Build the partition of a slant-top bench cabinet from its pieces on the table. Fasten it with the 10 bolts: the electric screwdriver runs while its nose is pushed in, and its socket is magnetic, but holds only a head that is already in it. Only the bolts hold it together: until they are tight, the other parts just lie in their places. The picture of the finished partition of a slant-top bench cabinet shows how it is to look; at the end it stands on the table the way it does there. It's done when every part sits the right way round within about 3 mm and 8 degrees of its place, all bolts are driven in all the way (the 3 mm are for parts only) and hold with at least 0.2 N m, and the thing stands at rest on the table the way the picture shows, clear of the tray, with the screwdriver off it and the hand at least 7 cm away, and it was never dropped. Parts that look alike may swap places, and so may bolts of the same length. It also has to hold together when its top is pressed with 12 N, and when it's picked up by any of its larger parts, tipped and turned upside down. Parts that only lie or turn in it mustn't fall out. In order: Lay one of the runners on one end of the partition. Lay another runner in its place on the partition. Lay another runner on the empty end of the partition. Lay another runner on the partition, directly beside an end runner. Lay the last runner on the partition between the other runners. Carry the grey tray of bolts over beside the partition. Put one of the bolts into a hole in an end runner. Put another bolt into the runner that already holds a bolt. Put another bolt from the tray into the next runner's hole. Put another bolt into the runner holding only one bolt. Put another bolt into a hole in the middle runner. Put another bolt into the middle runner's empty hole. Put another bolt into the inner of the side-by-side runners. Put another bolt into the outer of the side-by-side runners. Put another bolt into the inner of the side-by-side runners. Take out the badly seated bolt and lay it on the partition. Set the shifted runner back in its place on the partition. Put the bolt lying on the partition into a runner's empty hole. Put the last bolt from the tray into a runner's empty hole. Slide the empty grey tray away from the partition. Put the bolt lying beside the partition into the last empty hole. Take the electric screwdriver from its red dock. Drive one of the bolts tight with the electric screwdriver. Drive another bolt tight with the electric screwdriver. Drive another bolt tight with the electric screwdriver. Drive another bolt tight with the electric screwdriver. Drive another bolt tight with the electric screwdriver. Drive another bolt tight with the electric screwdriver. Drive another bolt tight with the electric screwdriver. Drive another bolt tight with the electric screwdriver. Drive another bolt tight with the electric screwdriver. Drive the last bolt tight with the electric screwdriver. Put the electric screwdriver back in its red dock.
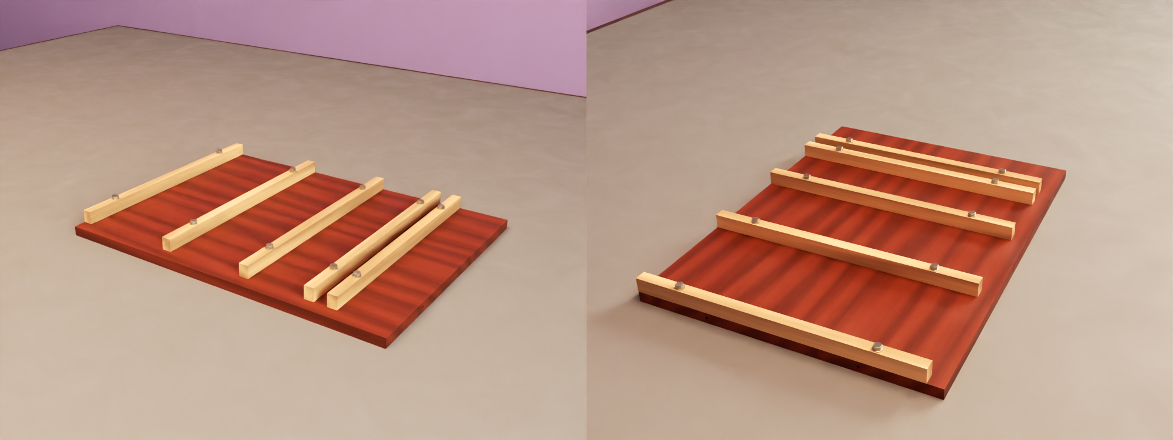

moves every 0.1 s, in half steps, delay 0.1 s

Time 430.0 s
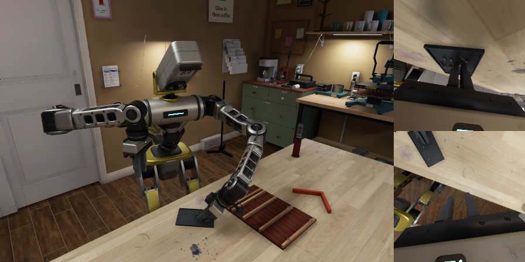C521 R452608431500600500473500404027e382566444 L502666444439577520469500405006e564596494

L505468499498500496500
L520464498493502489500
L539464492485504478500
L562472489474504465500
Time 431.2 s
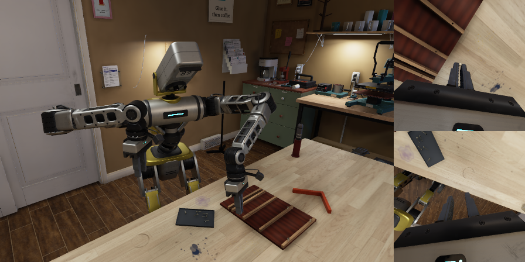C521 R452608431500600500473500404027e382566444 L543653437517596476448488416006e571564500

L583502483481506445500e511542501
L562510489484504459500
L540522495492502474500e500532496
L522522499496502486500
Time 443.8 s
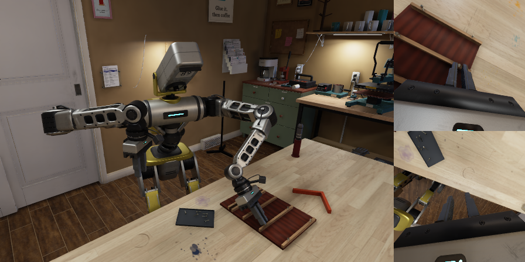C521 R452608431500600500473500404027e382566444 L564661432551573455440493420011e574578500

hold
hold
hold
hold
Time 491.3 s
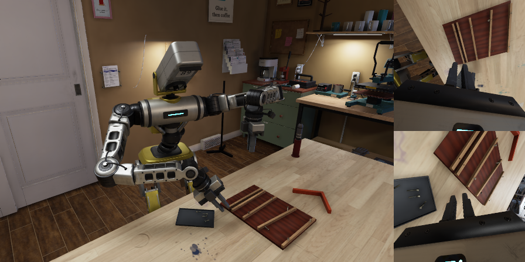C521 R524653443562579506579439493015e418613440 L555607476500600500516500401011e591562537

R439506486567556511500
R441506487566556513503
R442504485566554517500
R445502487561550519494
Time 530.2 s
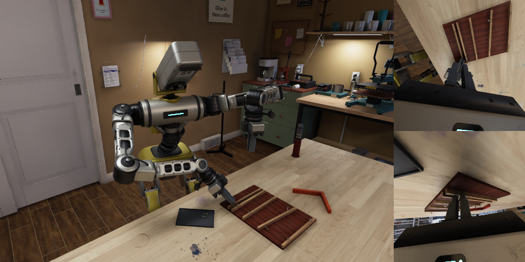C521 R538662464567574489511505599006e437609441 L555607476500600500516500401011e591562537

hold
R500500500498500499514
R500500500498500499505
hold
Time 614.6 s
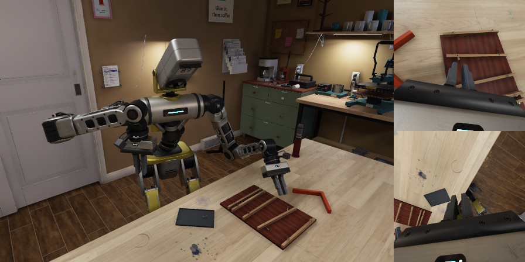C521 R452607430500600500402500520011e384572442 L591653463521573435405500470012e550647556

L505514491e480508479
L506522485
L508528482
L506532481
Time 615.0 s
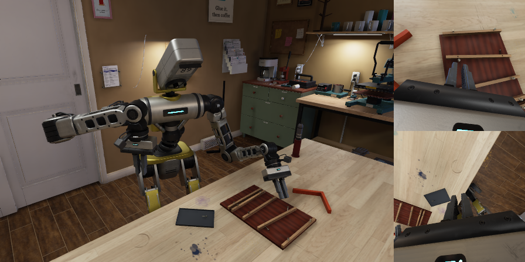C521 R452607430500600500402500520011e384572442 L592657460521573435405500470012e546648552

L506528481
L505520482
L503516486
L503514490
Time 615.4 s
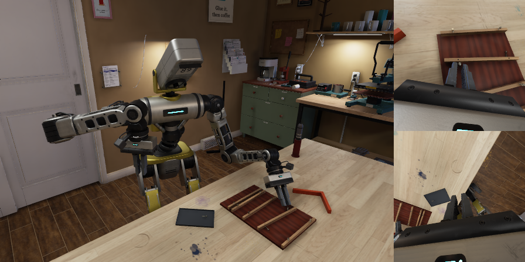C521 R452607430500600500402500520011e384572442 L593662457521573435405500470012e545648550

L503508495
L503504495
hold
hold
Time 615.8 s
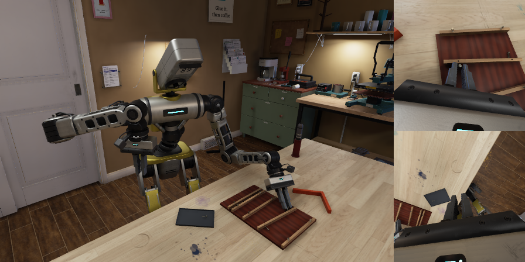C521 R452607430500600500402500520011e384572442 L594664456521573435405500470012e545648549

L500500500500500500488
hold
hold
hold
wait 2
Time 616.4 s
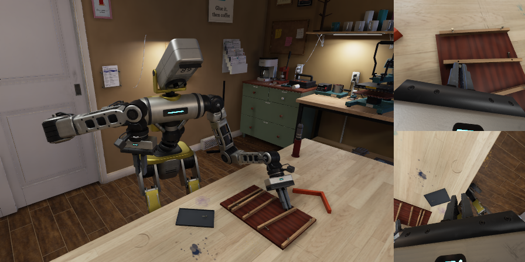C521 R452607430500600500402500520011e384572442 L594664456521573435405500470006e545648548

hold
hold
hold
hold
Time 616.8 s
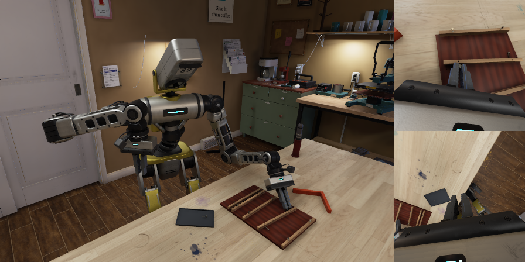C521 R452607430500600500402500520011e384572442 L594664456521573435405500470006e545648548

hold
hold
hold
hold
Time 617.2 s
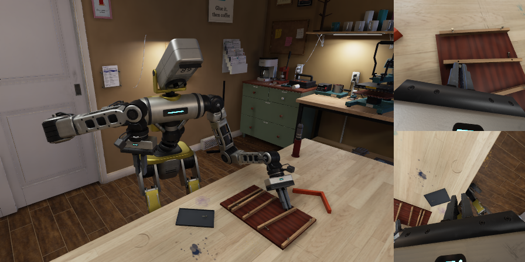C521 R452607430500600500402500520011e384572442 L594664456521573435405500470006e545648548

hold
hold
hold
hold
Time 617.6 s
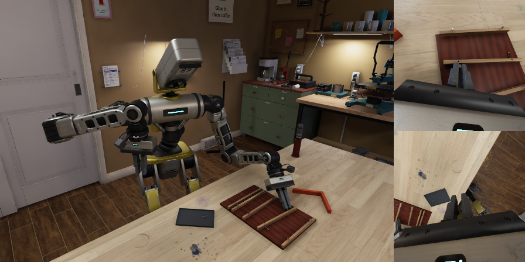C521 R452607430500600500402500520011e384572442 L594664456521573435405500470006e545648549

hold
hold
hold
hold
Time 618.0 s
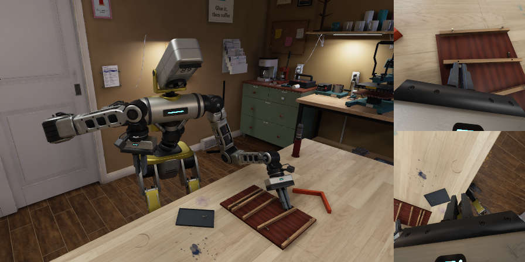C521 R452607430500600500402500520011e384572442 L594664456521573435405500470006e545648549

hold
hold
L499498502
L499490502
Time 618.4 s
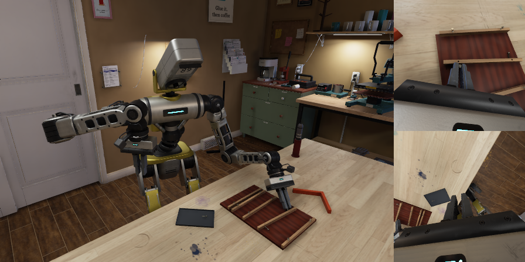C521 R452607430500600500402500520011e384572442 L594664456521573435405500470006e545648549

L499478502
L501462503501502498500
L500458504504510489500
L495462504508522477500
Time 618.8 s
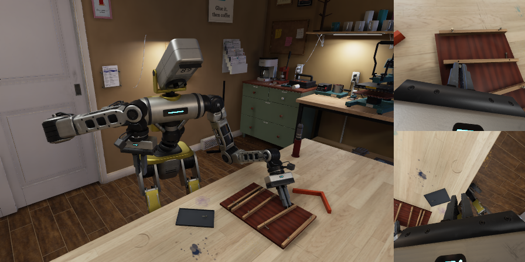C521 R452607430500600500402500520011e384572442 L593660456521574435404501470006e547648548

L491472508514534464500
L486484513522548450500
L484494516528556442500
L486498517530560439500
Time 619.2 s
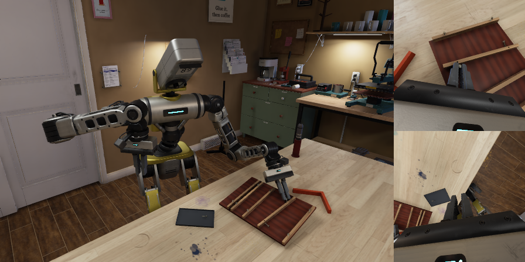C521 R452607430500600500402500520011e384572442 L592654458525575438404528496006e554645552

L487498518532562440500
L485498519536564442500
L486498517537564443500
L486498517538564446500e555450520
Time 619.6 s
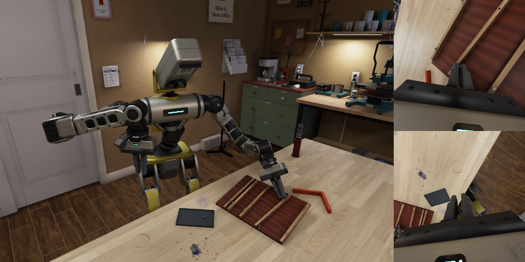C521 R452607430500600500402500520011e384572442 L589654462532577445436560547006e565638559

L487498518540564447500
L485498519541564448500
L483496518543564449500
L483494518544564451500
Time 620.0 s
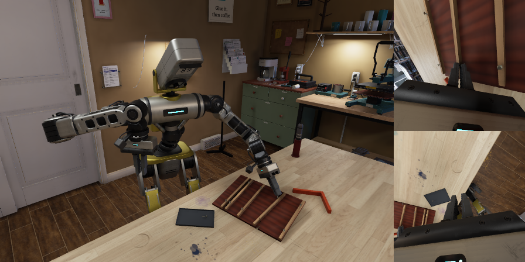C521 R452607430500600500402500520011e384572442 L585654466539578451494555583006e576627562

L485496519546564455500
L486496520547564453500
L485498519549564454500
L483496518552566458500
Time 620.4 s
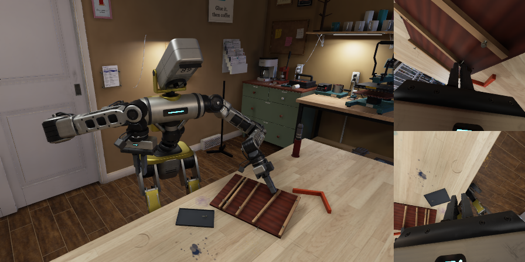C521 R452607430500600500402500520011e384572442 L582653470546579458550516585006e582619560

L483496518552566461500
L484496521552564461500
L485496522554564462500
L486496520558564464500
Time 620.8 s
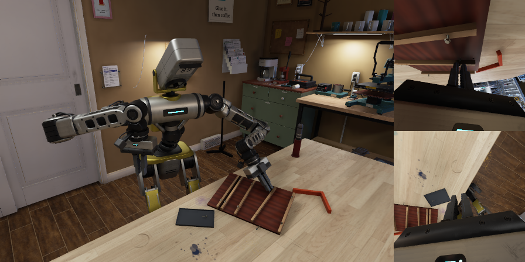C521 R452607430500600500402500520011e384572442 L578653474551579466582468548006e585615556

L486498517558564467500
L482498515559564469500e511478469
L481498517561564470500e516464463
L483498518562564473500e518456457
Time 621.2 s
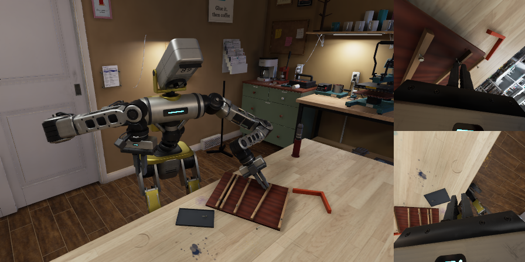C521 R452607430500600500402500520011e384572442 L575652478557578474577438486000e587611550

L485500519563562474500e516446452
R500500500 L500500500500500500500e500500500
hold
hold
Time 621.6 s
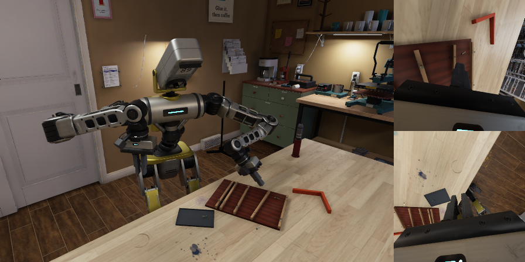C521 R452607430500600500402500520011e384572442 L573652480561576478558438447000e590604544

hold
hold
hold
hold
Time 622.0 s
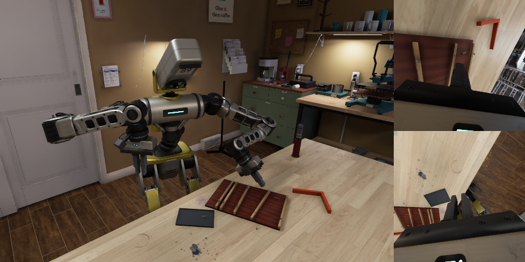C521 R452608430500600500402500520011e384572442 L573652480560577477563437454000e589606546

hold
hold
hold
hold
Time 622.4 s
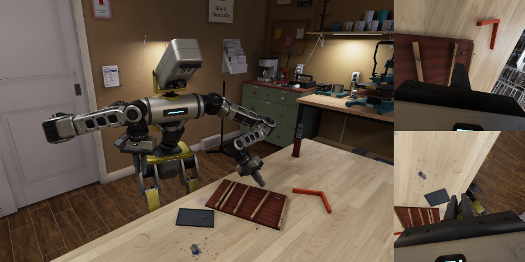C521 R452608430500600500402500520011e384572442 L573652480560577477563437454000e589606546

hold
hold
hold
hold
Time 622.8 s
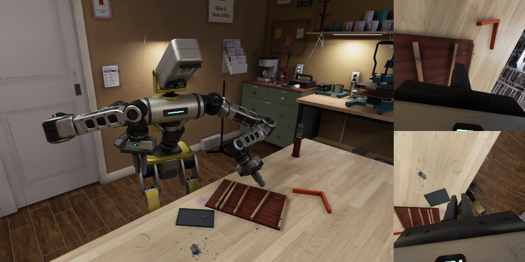C521 R452608430500600500402500520011e384572442 L573652480560577477563437454000e589606546

hold
hold
hold
hold
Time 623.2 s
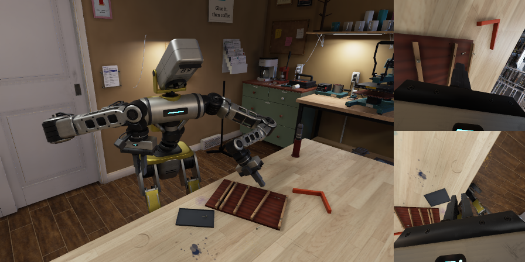C521 R452608430500600500402500520011e384572442 L573652480560577477563437454000e589606546

hold
hold
hold
hold
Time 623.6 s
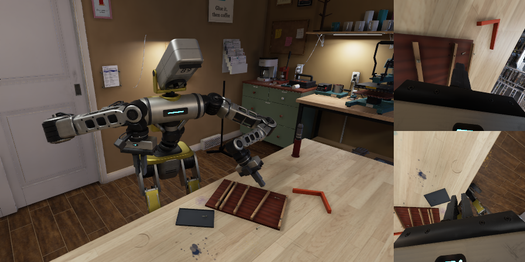C521 R452608430500600500402500520011e384572442 L573652480560577477563437454000e589606546

hold
hold
hold
hold
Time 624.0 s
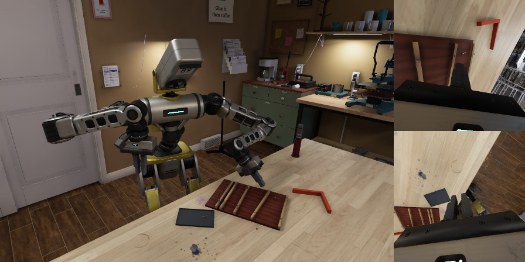C521 R452608430500600500402500520011e384572442 L573652480560577477563437454000e589606546

hold
hold
hold
hold
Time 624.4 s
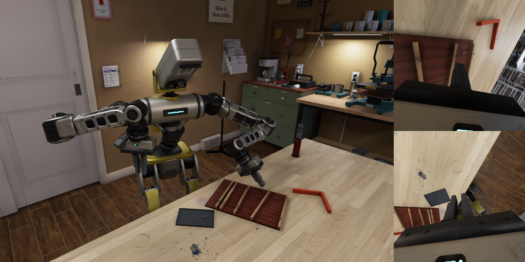C521 R452608430500600500402500520011e384572442 L573652480560577477563437454000e589606546

hold
hold
hold
hold
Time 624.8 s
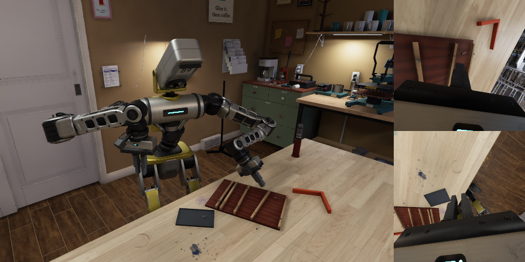C521 R452608430500600500402500520011e384572442 L573652480560577477563437454000e589606546

hold
hold
hold
hold
